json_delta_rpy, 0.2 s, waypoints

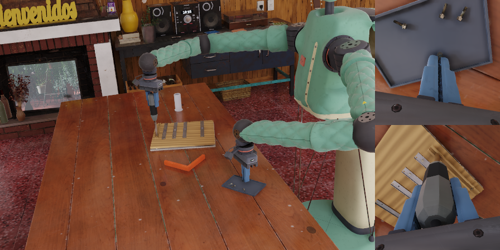R 850 -213 954, -1 0 -100, 70 -71 0, 34. L 560 321 781, 0 0 -100, 20 -98 0, 2. Camera 1000 1741 1659, -14 -91 -39, -98 19 -8

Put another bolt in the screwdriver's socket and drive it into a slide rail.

{"right": {"position": {"x": 0.4, "y": 0.1, "z": 16.3}, "rotation": {"roll": 0.2, "pitch": -0.2, "yaw": 0.0}, "grip": 0.00}, "left": {"position": {"x": 0.5, "y": -1.3, "z": 17.2}, "rotation": {"roll": -0.8, "pitch": 0.2, "yaw": -1.2}, "grip": 0.00}}
